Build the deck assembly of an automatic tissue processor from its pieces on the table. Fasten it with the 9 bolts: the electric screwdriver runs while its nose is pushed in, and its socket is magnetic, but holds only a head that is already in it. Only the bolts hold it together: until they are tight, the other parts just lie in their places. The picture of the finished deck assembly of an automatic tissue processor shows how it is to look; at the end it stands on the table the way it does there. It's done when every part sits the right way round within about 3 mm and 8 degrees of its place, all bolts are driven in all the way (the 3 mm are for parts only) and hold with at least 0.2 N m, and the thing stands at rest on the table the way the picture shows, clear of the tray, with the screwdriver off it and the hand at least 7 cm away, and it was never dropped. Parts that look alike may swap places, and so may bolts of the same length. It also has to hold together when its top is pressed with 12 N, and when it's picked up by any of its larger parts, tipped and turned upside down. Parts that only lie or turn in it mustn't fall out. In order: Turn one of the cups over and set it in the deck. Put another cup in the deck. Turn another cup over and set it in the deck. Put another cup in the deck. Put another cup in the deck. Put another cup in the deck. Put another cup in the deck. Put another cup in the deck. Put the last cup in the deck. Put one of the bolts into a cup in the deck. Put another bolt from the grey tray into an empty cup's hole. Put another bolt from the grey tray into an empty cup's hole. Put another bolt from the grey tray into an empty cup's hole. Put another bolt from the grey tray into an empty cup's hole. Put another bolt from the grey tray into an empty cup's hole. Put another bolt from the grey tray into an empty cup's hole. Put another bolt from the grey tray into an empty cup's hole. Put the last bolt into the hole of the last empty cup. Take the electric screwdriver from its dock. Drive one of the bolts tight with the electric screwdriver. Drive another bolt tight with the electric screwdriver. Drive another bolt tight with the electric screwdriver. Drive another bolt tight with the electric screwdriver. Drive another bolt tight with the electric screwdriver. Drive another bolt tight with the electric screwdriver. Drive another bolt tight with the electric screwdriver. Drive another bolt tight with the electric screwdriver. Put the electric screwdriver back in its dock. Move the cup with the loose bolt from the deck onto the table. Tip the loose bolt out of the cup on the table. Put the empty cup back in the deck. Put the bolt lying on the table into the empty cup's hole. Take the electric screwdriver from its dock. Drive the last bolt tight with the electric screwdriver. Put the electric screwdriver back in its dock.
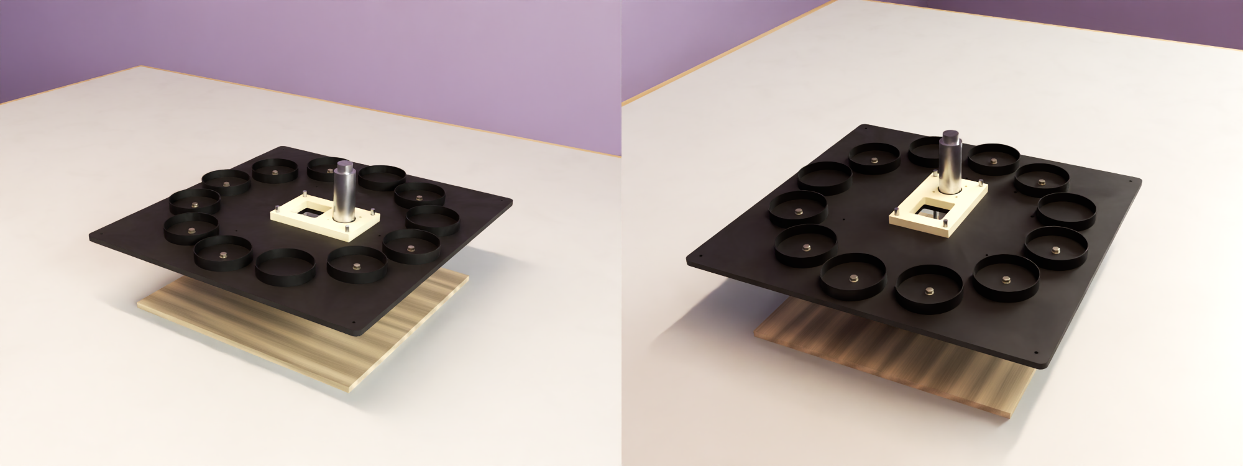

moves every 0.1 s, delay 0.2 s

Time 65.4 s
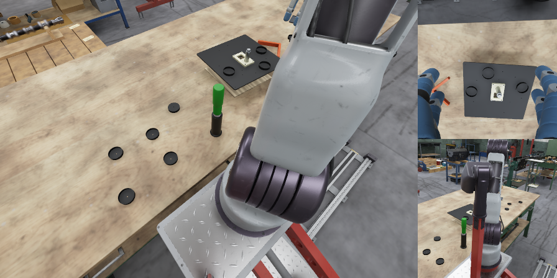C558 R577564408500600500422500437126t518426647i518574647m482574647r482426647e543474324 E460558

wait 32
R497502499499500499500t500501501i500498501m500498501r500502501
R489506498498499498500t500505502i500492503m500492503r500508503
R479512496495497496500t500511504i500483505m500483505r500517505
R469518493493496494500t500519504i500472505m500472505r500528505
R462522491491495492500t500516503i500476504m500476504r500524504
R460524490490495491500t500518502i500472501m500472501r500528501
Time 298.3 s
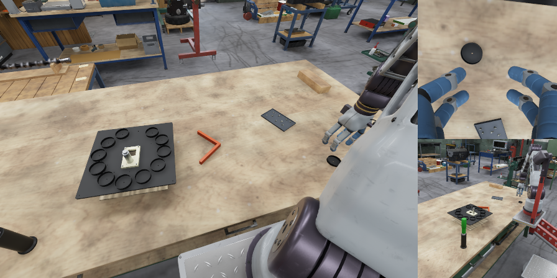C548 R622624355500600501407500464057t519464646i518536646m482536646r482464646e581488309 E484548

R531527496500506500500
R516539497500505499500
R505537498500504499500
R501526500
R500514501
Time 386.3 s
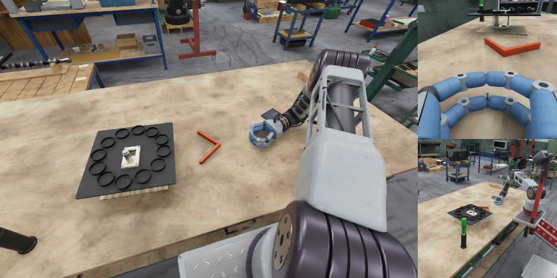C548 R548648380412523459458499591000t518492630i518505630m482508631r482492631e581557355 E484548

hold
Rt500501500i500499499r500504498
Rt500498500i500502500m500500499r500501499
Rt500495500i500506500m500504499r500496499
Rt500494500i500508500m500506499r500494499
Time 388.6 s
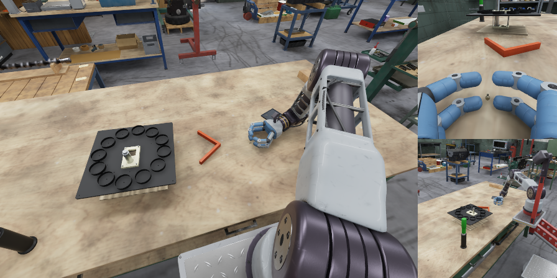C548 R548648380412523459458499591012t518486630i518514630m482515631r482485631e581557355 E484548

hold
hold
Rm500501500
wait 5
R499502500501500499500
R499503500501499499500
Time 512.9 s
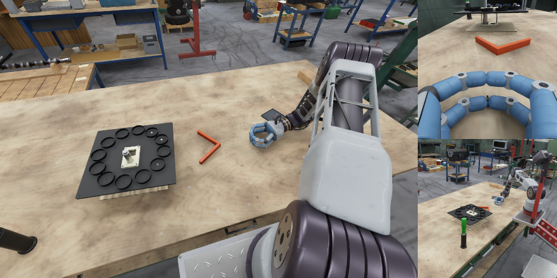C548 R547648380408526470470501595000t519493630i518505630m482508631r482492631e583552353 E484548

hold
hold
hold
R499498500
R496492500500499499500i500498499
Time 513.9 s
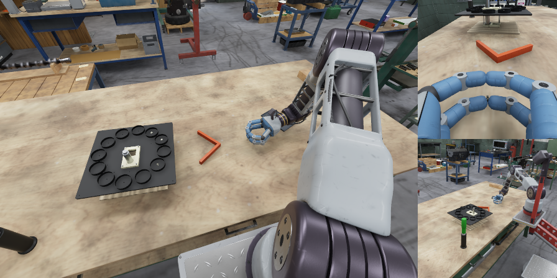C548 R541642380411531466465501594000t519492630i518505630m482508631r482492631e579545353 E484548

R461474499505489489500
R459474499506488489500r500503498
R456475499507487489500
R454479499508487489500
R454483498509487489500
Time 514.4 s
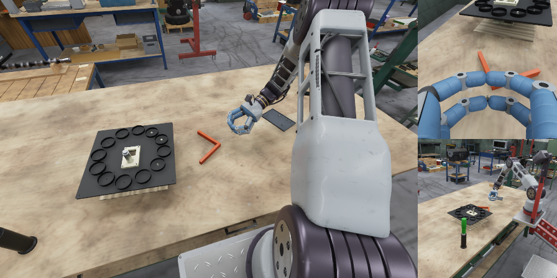C548 R521629379428551454446501584000t519492630i518505630m482508631r482492631e559525352 E484548

R455487498509487489500
R455489498509487490500
R454492498510487490500
R453495496511487491500
R453498495511487492500
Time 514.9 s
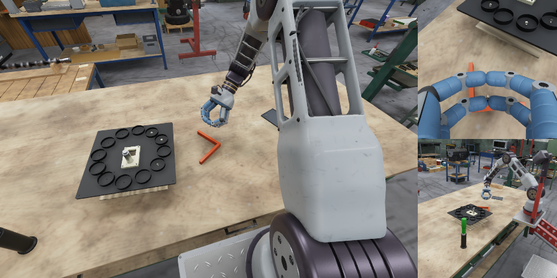C548 R498622379452571449428501569000t519492630i518505630m482508631r482492631e535511345 E484548

R456500496512487492500
R457501497512487493500
R456501497512487493500
R456502497513487494500
R455501496514487495500
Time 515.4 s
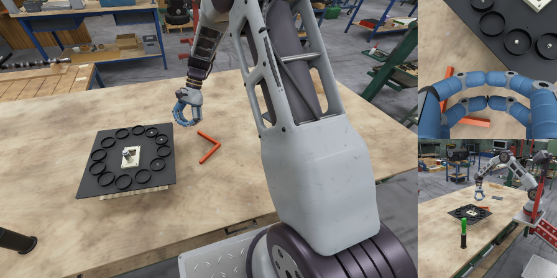C548 R474622377476587457413501550000t519492630i518505630m482508631r482492631e514506338 E484548

R456503496514487495500
R456504496514487496500
R457505497514487497500
R457506497514486497500
R458506496514486498500
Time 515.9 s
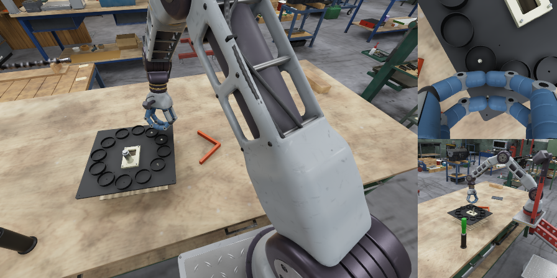C548 R451624376493597476404500527000t519492630i518505630m482508631r482492631e497505329 E484548

R459506496514487499500
R463505496513489500500
R471504497510491500500
R482502498506494500500
R492502499503497500500
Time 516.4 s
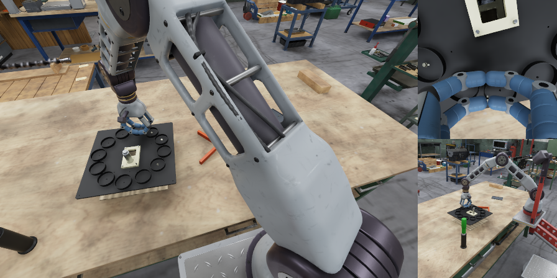C548 R430627375500600499400500504000t519492630i518505630m482508631r482492631e483508321 E484548

R498501500
hold
hold
hold
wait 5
R500501500
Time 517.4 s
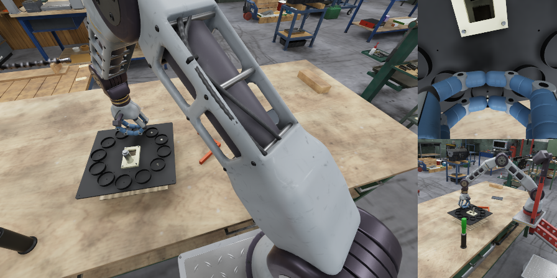C548 R427627375500600503400500500000t519492630i518505630m482508631r482492631e480508319 E484548

R500504500499499500500
R501506501499498500500
R501506501
R500504500
hold
R500500500
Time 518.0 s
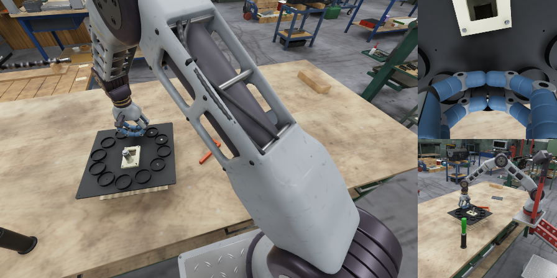C548 R427630375500600502400500498000t519492630i518505630m482508631r482492631e479510320 E484548

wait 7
R500501500501499500500
R500501500502499500500
hold
hold
hold
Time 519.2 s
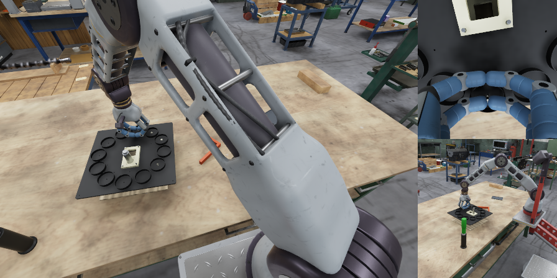C548 R427630375500600504400500497000t519492630i518505630m482508631r482492631e479510320 E484548

hold
hold
hold
hold
hold
R500501500
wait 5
R500501500
R500501501
hold
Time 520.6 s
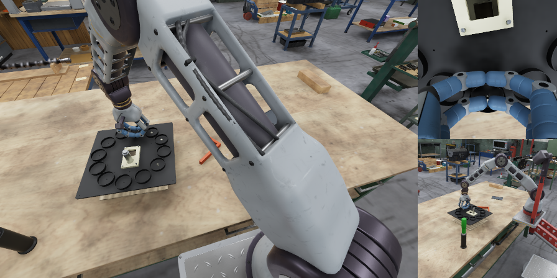C548 R427630375500600504400500498000t519492630i518505630m482508631r482492631e479510320 E484548

hold
hold
hold
R500501500
hold
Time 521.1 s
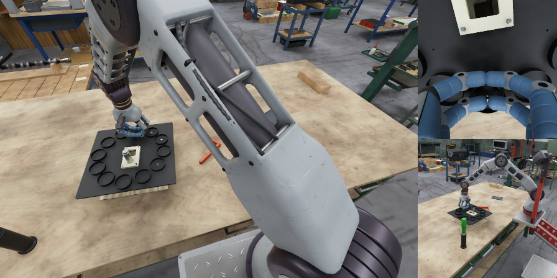C548 R427631376500600504400500498000t519493630i518504630m482508631r482492631e479510320 E484548

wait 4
R499501499
hold
hold
Rm500496498r500504498
hold
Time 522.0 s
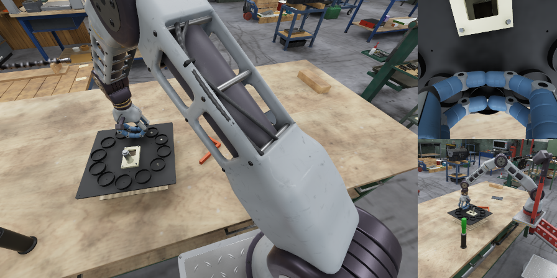C548 R427631375500600504400500498000t519493630i518504629m482508631r482492631e479510320 E484548

R500501500
hold
hold
hold
hold
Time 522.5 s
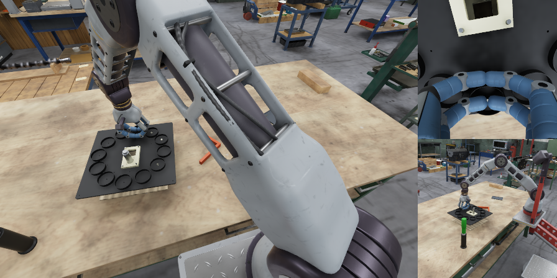C548 R427631375500600504400500498000t519493630i518504629m482508631r482492631e479510320 E484548

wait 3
Rm500497498r500503498
Rt500499500i500502500m500499499r500501499
Rt500497501i500506501m500502500r500498500
Rt500496501i500507501m500503500r500497500
Rm500504500
Rm500502500
R500499500
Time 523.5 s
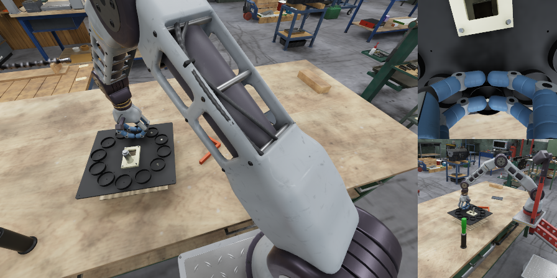C548 R427631375500600504400500498004t519490631i518509630m482510631r482490631e479510320 E484548

R500498500
R500496500
R500494500
R500494500
hold
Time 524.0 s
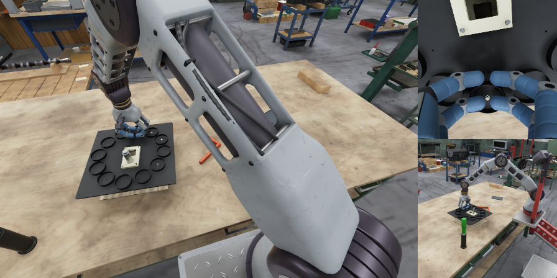C548 R427630375500600504400500498006t519489631i518511630m482511631r482489631e479510320 E484548

hold
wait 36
R502497500
R504493501500501500500
R511490504500503500500
R521492507499505500500
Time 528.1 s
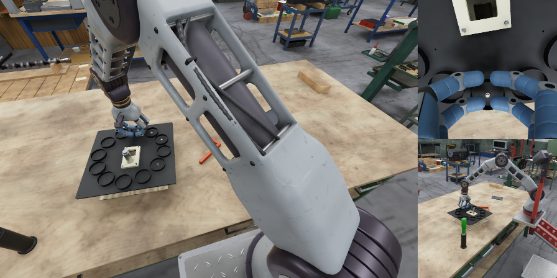C548 R427629375500600504400500498006t519489631i518511630m482511631r482489631e480509319 E484548

R530493509499507501500
R534495511499508500500
R538495512498509500500
R541496513498510500500
R544497513499510500500
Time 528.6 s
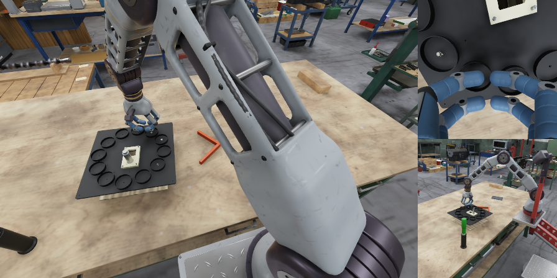C548 R439625379500600503400499508006t519489631i518511630m482511631r482489631e487503320 E484548

R545498513499510500500
R546499514498510500500
R546497515498511500500
R546496514499511500500
R546497514499510500500
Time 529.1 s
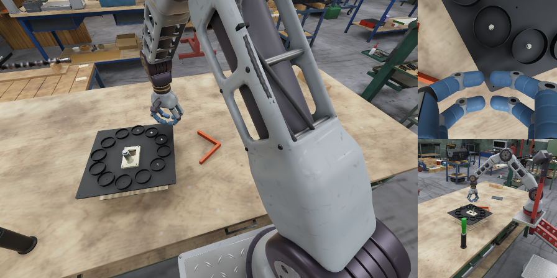C548 R462623386499600500403499526006t519489631i518511630m482511631r482489631e500499324 E484548

R547499515499510500500i500499500
R546499515498511500500
R546499515498511500500
R546500515499510500500
R547500515499510500500
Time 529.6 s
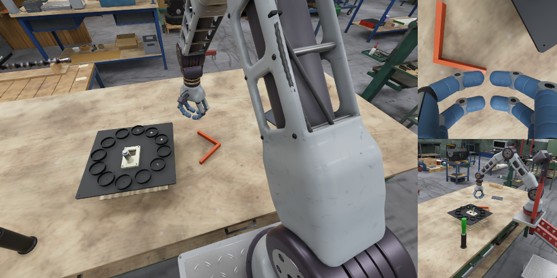C548 R487622393498600498410499544006t519489631i518511630m482511631r482489631e513496328 E484548

R546499515499511501500
R546500515499511501500
R546501515499511500500
R546503515499510500500
R546504515499510501500
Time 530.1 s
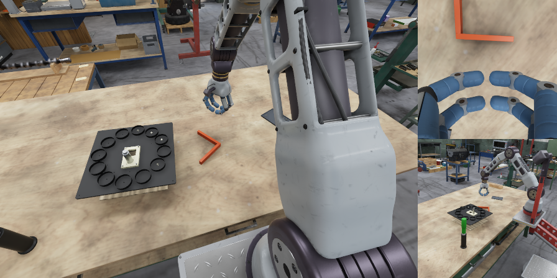C548 R512622400496600496421499561006t519489631i518510630m482511631r482489631e527497333 E484548

R546507514499511501500
R545509515499511501500
R545511515499510501500
R545513516499510500500
R545516515500510500500t500501500m500499500r500501500
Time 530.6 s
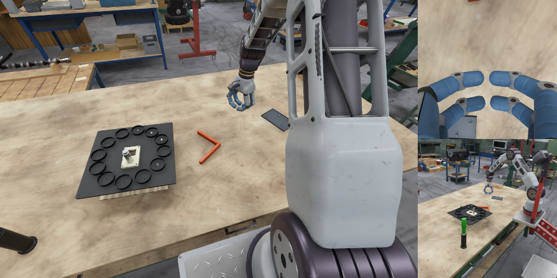C548 R537625408493600495434499575006t519489631i518510630m482511631r482489631e540502338 E484548

R544518514500510501500
R544519513500510501500
R542521513499509501500
R541522513500509501500
R540523513500509501500
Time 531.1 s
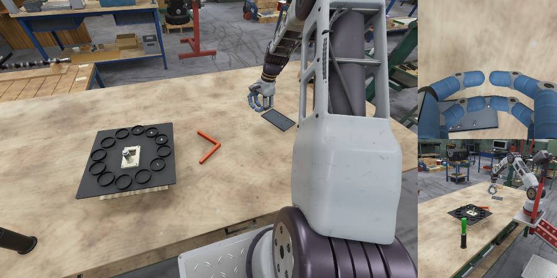C548 R561633415490599495450499586005t519490631i518510630m482510631r482490631e554513345 E484548

R540522512500509501500
R540523512500509501500
R535519510500508500500
R526515507500506500500
R515509505500504500500
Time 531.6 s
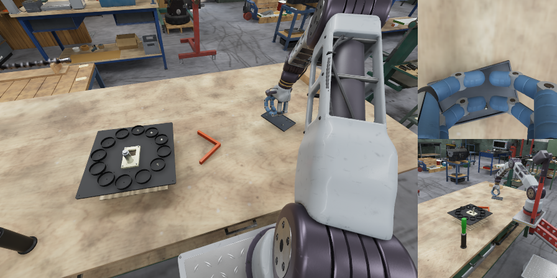C548 R582645422487599496465499594005t519490631i518510630m482510631r482490631e568528351 E484548

R507504502
hold
R500500500
hold
hold
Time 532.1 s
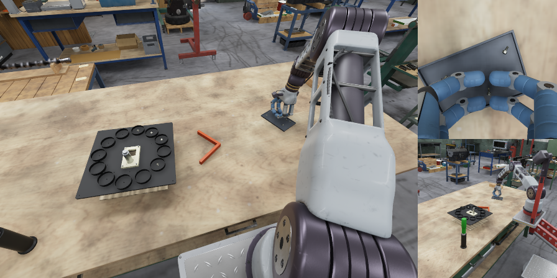C548 R590649424486599496471500596005t519490631i518510630m482510631r482490631e572535352 E484548

hold
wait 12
R498501500
R495502500
R493504499
R494505499
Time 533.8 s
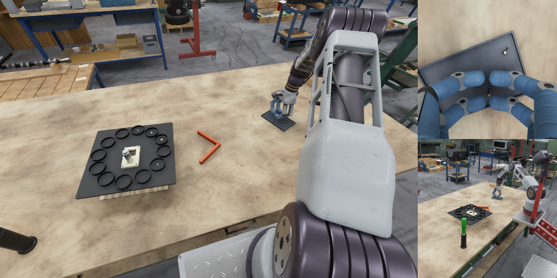C548 R589650424486599496471500596005t519490631i518510630m482510631r482490631e572535352 E484548

R496506500
R498505500
R500503500
hold
Rt500503500i500497500m500496500r500504500
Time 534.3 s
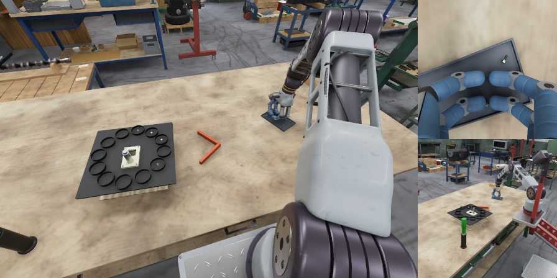C548 R587652424486599496471500596005t519490631i518510630m482510631r482490631e571535353 E484548

Rt500505500i500495500m500495500r500505500
Rm500495500r500505500
Rt500500499i500499499m500499499r500501499
Rt499501498i500497498m500496497r500504497
Rm500496497
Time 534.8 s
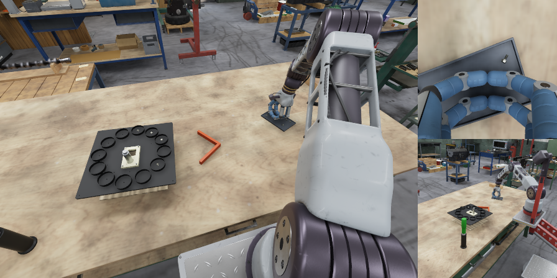C548 R587652424486599496471500596000t519494631i518507631m482507631r482493631e571536353 E484548

Rt500502499m500496498r500504498
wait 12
R499495498500498500500
R497490495501494500500
R492489489502487500500
R488493483502481501500
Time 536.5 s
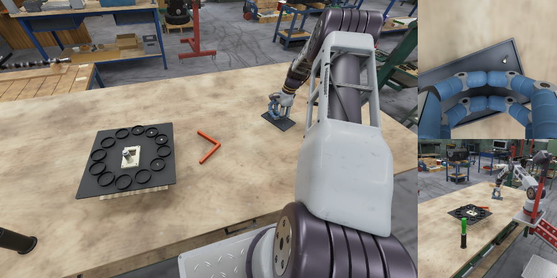C548 R587652423486599496470500595000t519493630i518506630m482507631r482493631e571535353 E484548

R487495479503478501500
R487495479503476501500
R487495479502476502500
R487496480502476502500
R488497480502476502500
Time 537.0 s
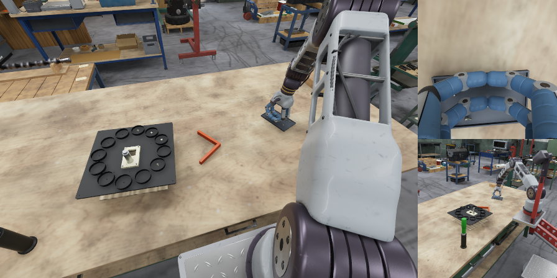C548 R581647415487599497440495579000t519493630i518506630m482507631r482493631e568524349 E484548

R488497480502476502500
R489498480502476503500
R489497481502476503500
R489499482501476503500
R489499482501476503500
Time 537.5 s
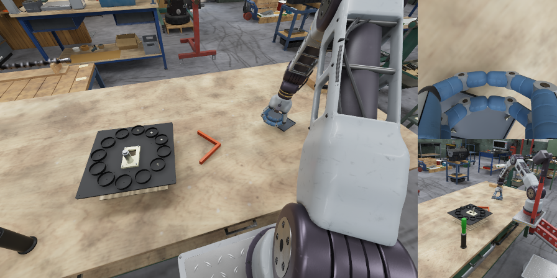C548 R575646404485599495411489545000t519493630i518506630m482507631r482493631e565516345 E484548

R489500483500476503500
R489500484500475503500
R489502484500475503500
R489502484500476503500
R489503485500476503500
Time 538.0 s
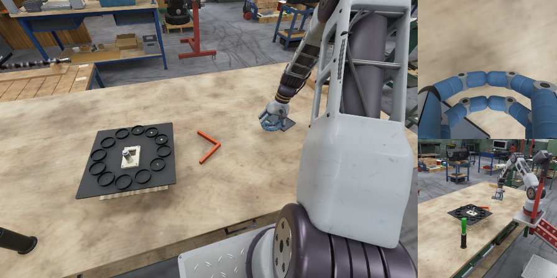C548 R569646395483598489401483502000t519493630i518506630m482507631r482493631e563512343 E484548

R489503485500476503500
R489503486499476503500
R489503486498476503500
R488505486498476503500
R487506487498476503500
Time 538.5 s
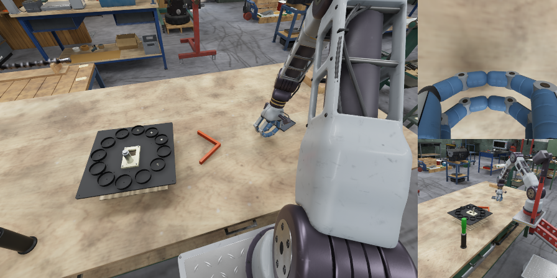C548 R562647386485597482412478459000t519493630i518506630m482507631r482493631e559510343 E484548

R487506487498476503500
R488506487498477503500
R489505490498481502500
R492504493499487501500
R496501497500493500500
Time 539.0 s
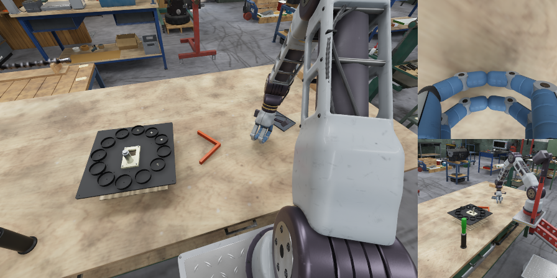C548 R556650379489596473439472426000t519493630i518506630m482507631r482493631e554511344 E484548

R498500499
hold
hold
hold
hold
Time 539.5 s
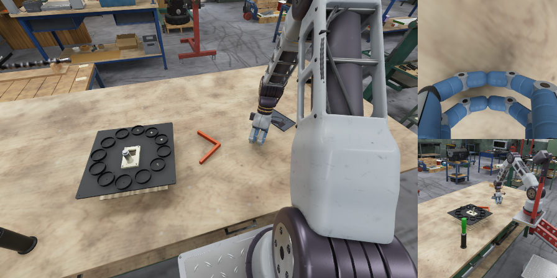C548 R554651377492595471449471419000t519493630i518506630m482507631r482493631e551511345 E484548

R501502501r500503498
R501504501i500499500m500497499r500503499
R501504501
R500503500t500501500
R500502500
hold
R500501500
